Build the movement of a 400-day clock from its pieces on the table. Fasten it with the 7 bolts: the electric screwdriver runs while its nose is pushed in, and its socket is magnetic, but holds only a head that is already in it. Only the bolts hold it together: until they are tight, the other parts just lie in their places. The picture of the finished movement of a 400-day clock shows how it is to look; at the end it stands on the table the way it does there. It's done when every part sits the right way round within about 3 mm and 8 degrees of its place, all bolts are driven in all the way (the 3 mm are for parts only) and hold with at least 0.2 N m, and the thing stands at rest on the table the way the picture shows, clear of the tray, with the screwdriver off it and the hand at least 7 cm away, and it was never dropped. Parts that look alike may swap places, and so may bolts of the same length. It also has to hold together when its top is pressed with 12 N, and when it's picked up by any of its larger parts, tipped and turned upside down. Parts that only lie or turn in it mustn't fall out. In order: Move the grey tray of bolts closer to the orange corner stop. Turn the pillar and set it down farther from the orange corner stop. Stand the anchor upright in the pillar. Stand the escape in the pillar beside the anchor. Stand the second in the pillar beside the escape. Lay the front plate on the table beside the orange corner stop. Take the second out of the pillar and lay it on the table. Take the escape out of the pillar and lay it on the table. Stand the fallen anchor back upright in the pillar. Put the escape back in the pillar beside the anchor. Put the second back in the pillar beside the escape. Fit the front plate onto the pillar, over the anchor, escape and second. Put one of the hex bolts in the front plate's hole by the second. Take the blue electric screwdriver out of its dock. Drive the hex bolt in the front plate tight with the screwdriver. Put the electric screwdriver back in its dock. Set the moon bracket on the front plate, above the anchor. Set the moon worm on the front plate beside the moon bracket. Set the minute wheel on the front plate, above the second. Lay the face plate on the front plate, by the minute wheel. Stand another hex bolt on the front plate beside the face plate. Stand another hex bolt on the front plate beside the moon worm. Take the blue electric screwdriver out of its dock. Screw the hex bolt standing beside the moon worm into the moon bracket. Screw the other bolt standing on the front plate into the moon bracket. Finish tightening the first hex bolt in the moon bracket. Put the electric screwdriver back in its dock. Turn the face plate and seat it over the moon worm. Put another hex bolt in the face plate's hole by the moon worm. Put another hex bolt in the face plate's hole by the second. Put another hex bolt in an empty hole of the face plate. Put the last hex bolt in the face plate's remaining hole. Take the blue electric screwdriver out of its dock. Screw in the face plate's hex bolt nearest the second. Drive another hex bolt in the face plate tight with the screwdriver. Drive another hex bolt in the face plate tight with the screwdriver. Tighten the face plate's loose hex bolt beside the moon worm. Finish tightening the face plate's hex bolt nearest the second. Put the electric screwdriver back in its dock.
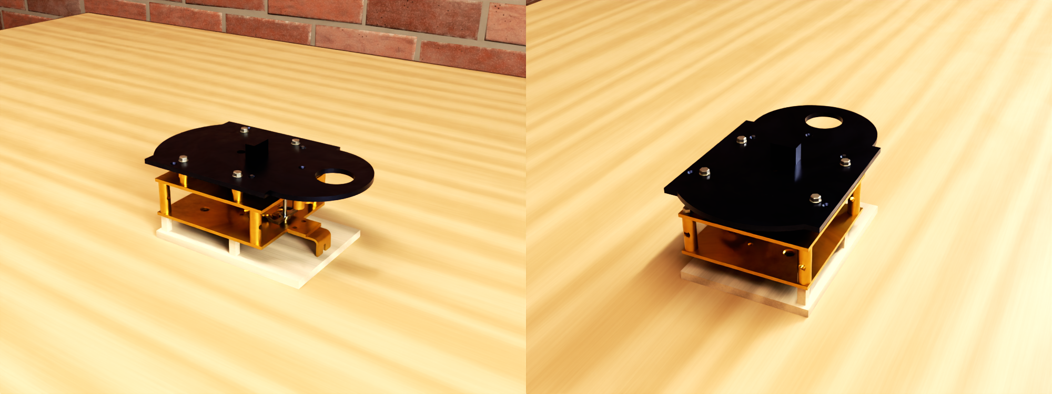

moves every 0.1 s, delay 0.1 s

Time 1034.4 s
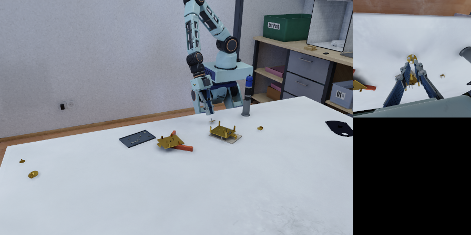C525 R546648588529589465580497560015e527517666

hold
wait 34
R501501500
R501503499501499500500
R502506497501498501500
R504509496502497502500
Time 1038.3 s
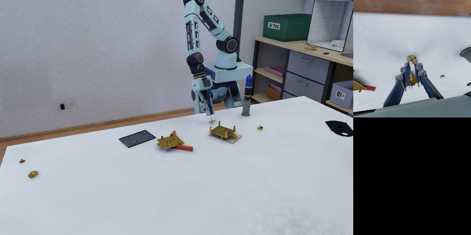C525 R546649588529590466579497561015e527518665

R505511495502497501500
R504510496501498501500
R503508497
R502505498
R501503499
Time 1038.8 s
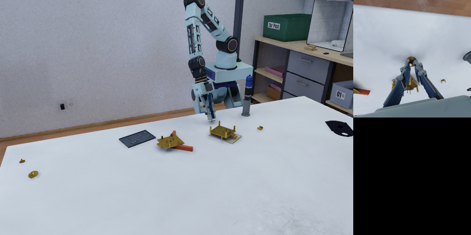C525 R548654586528591469577498564015e527521659

R500501500
hold
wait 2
R500500500500500500485
hold
hold
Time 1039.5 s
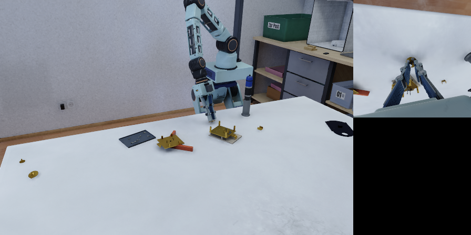C525 R548655586528591469577498564014e527521658

hold
hold
hold
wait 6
R500497500
R500494500
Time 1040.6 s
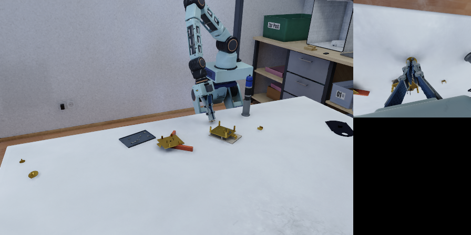C525 R548655586528591469577498564003e527521658

R500489500
R500486500
R499486500
R500489500
R500493500
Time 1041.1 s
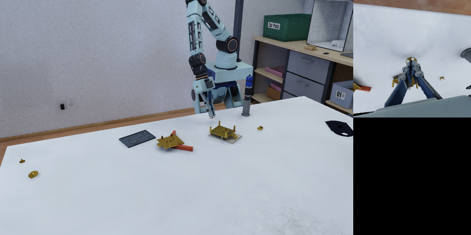C525 R548649586528591469577498564003e530517661

R500498500
hold
hold
hold
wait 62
R501500498501500500500
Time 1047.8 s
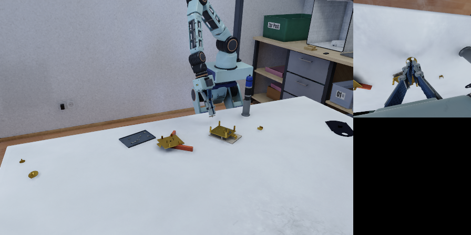C525 R548647586528591469577498564003e530517662

R502500496
R503500492503501502500
R505500487505503503500
R507500481507504504500
R508500477508504505500
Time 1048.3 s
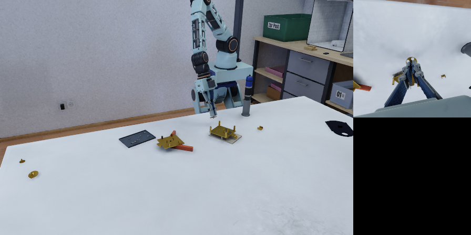C525 R550647581525593474579496562003e535516657

R509500475508504505500
R510500475508505506500
R509500475508505506500
R510500475507504506500
R510500474507505506500
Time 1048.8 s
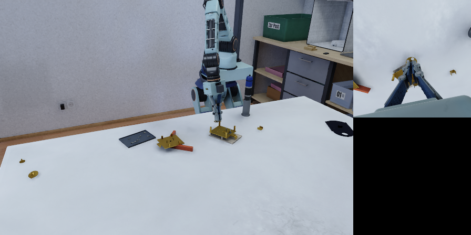C525 R554647569516598486583495555003e551518640

R510501474507505506500
R510501476506504505500
R508501479505504505500
R506501484504503504500
R505501489503502502500
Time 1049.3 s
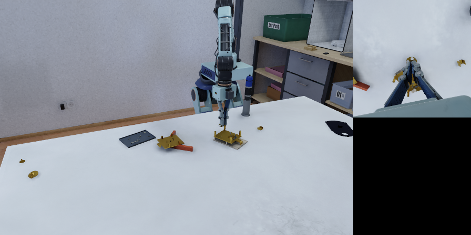C525 R560647555504600500588497547003e564527627

R502501493501501501500
hold
hold
hold
hold
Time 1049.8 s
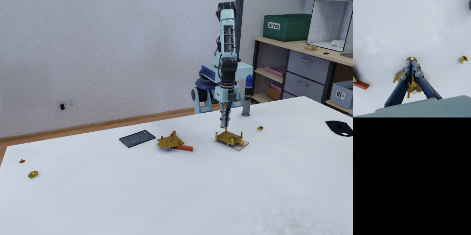C525 R561647553502600502589497545003e566530624

hold
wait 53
R500500501
R500499502
R499496503
R498491504
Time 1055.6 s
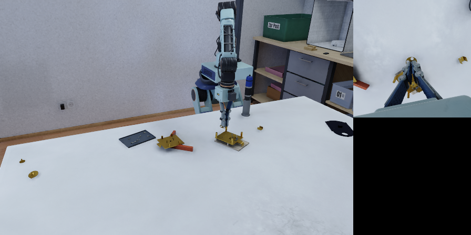C525 R561647553502600502589497545003e566529625

R499485503
R500481501
R502480495
R504482488
R506487479
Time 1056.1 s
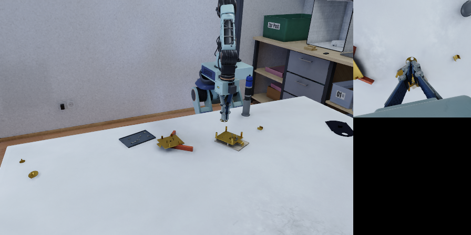C525 R561639554502600501589497545003e567526628

R508493473
R509498469
R509499466
R508500468
R507501473
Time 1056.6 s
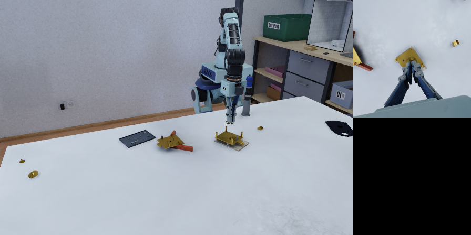C525 R565635537502600502589497546003e569536619

R505500482
R502500489
R501500495
hold
hold
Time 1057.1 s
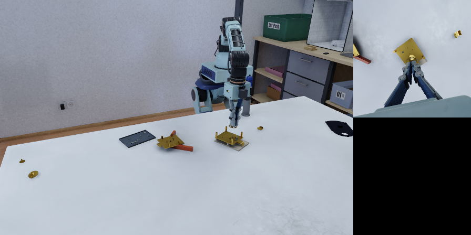C525 R567635530502600502589497546003e571546614

hold
hold
hold
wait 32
R499499498498501500500
R498499496496504501500
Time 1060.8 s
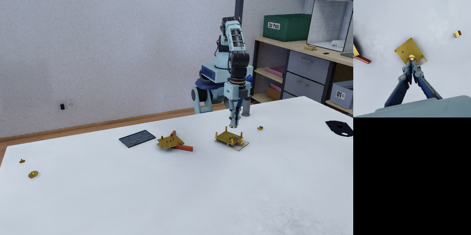C525 R567635530502600502589497546003e571546614

R495498493493508503500
R493497489489513504500
R491497486484517504500
R488497483480521504500
R486497480477523503500
